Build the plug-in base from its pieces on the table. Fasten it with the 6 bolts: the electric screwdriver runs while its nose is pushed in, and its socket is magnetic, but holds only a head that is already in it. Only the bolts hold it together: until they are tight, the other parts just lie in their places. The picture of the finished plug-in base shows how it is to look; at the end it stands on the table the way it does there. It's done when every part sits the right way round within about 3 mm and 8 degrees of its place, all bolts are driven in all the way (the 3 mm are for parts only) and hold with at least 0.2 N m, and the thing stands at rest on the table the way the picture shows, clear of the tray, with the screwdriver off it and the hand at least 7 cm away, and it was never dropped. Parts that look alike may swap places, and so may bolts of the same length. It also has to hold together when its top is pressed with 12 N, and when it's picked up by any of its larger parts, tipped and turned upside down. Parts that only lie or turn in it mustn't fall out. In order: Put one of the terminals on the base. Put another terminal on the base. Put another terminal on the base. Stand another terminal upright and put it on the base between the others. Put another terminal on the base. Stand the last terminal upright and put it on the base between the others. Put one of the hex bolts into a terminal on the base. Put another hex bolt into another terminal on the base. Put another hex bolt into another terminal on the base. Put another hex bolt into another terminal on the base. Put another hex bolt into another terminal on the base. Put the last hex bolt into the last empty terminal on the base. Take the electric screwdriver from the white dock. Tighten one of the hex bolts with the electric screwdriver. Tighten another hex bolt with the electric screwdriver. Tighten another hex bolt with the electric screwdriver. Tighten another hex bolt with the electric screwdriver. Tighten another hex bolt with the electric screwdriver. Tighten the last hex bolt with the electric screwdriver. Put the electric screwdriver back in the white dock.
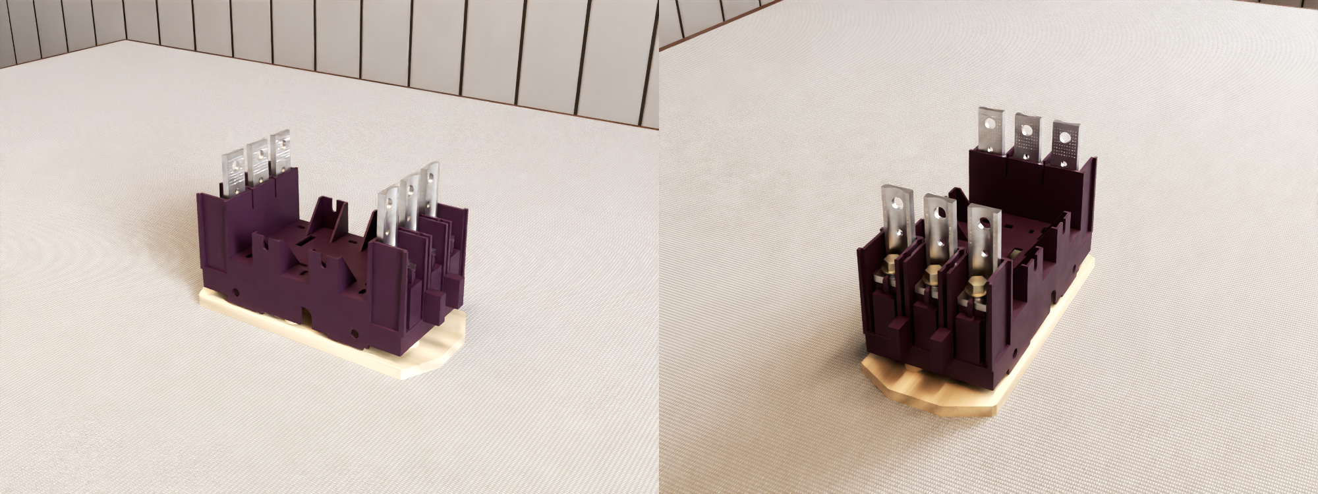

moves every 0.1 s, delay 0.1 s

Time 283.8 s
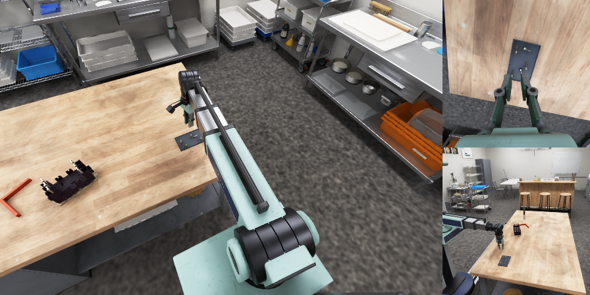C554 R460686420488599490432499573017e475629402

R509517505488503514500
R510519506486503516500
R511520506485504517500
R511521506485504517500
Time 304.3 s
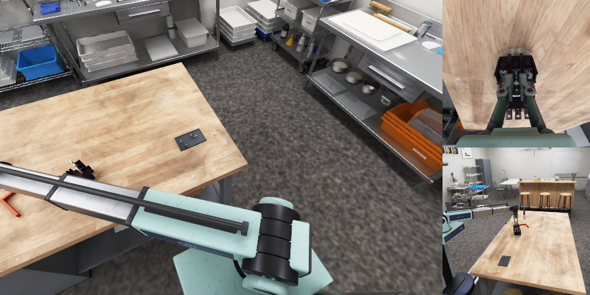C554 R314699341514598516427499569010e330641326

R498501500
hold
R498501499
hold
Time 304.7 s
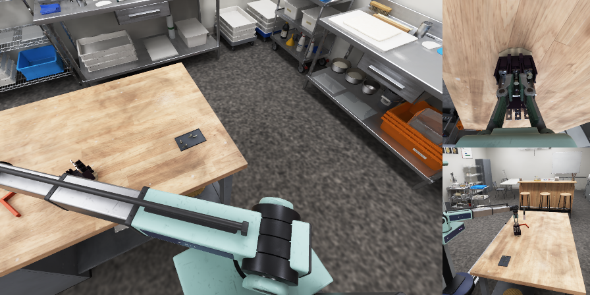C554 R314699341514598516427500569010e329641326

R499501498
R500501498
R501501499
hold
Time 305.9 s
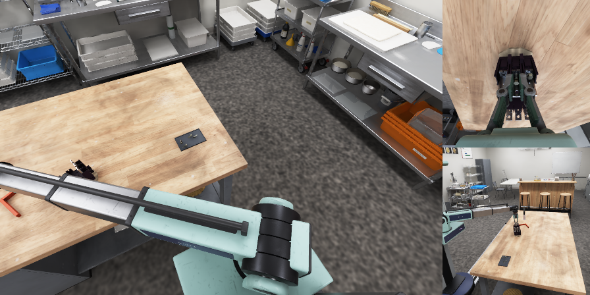C554 R314699341514598516427499569010e330642326

R499501499
hold
hold
hold
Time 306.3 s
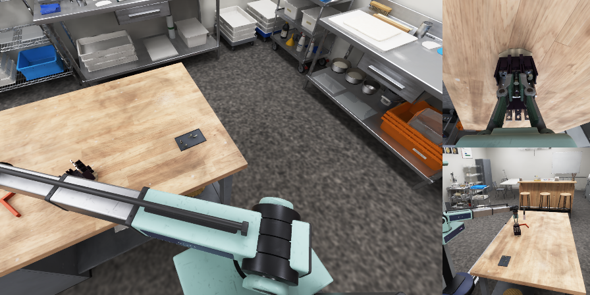C554 R314699341514598516427499569010e329642325

hold
hold
hold
hold
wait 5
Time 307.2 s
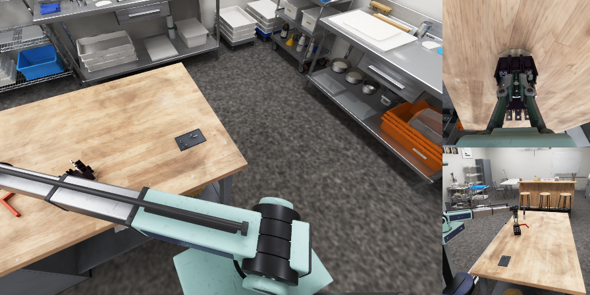C554 R314700341514598516427499568010e329642325

hold
hold
hold
hold
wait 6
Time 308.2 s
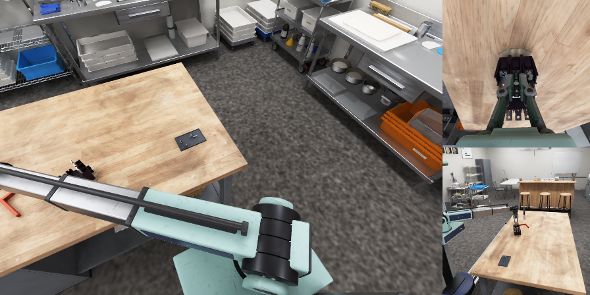C554 R314700341514598516427499568010e329642325

hold
hold
hold
hold
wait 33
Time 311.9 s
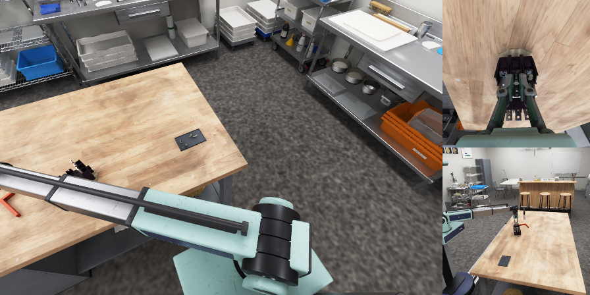C554 R314700341514598516427499569010e329642325

hold
hold
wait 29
R500501500500500500514
R500501500500500500510
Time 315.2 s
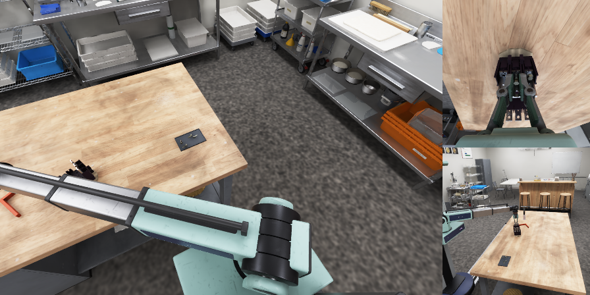C554 R314700341514598516427499569010e329642325

hold
hold
R500500501
R499499501
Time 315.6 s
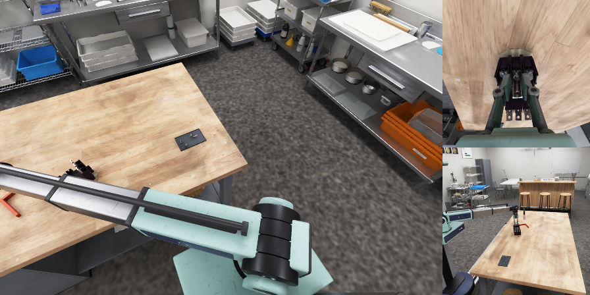C554 R314699341514598516427499568020e329642325

R499495500500500500497
R499489500
R499483500500500500503
R501477501
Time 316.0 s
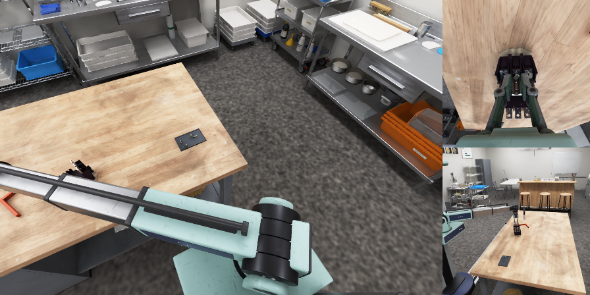C554 R314697341514598516427499569018e329639325

R505473503499500501500
R514474507497500503500
R524478513495501505500
R536484520493501507500
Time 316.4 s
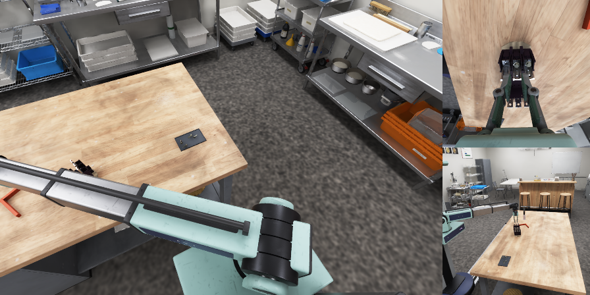C554 R316689342512598514427499569020e332633327

R545490524491502508500
R552496528490502509500
R554499529490502510500
R555502529489502511500
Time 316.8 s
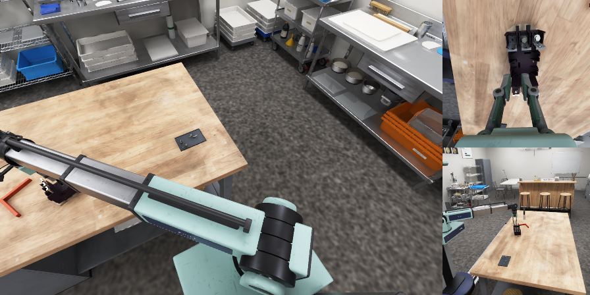C554 R332685351503600503429499570020e350628338

R555503529489502511500
R555504529489503511500
R555504530490503511500
R555505530490502511500
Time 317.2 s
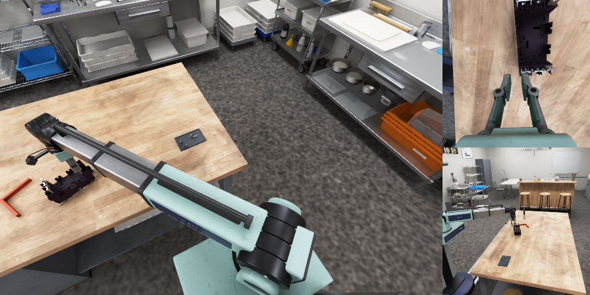C554 R353687362487599489431499573020e382630356

R555506530490502511500
R555507530489502511500
R555508530490503511500
R555509529490503511500
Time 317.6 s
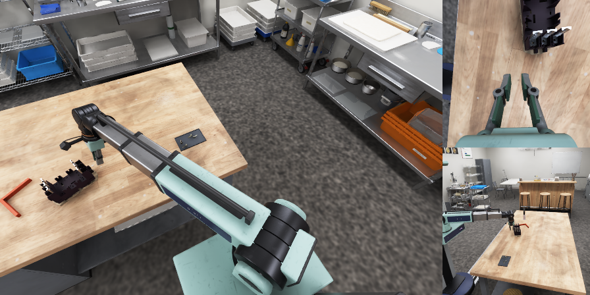C554 R370689371476595479433500574020e400633366

R555511529490502511500
R555511529490502511500
R555512529490502511500
R555512529490502512500
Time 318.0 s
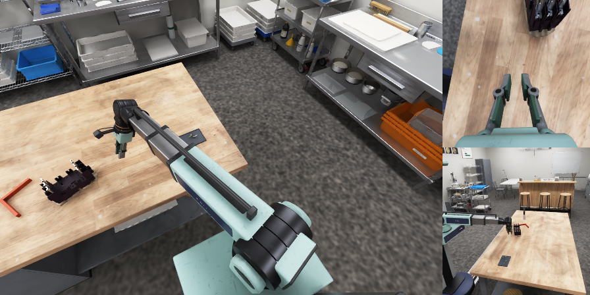C554 R391693382461586467435500576020e430641382

R554513529490502512497
R554514529490502512500
R554514529491503511500
R555515528491503511500
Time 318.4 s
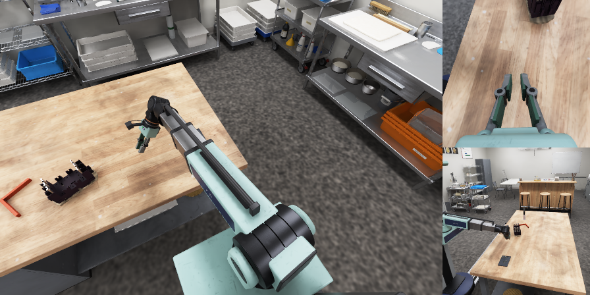C554 R408697391449576460437500578017e447648392

R555516528491502511500
R555517528491502512500
R555518529491502512500
R555519529491502512500
